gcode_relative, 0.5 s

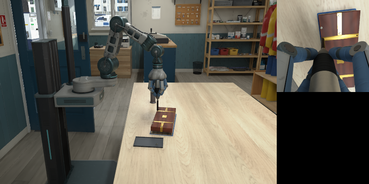R 536 -79 923, 0 -5 -100, 45 -89 5, 23, tips 0 -26 155, 28 0 156, 0 16 156, -15 0 156. Base. Camera 431 -1495 1374, -1 95 -30, 100 1 -1

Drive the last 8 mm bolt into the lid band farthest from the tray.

G91 G1 X-0.2 Y-0.6 Z1.7 A0.0 B0.0 C0.0 S8.4
M100 (thumb) 0.0 -0.1 0.0
M100 (middle) 0.0 0.0 1.0
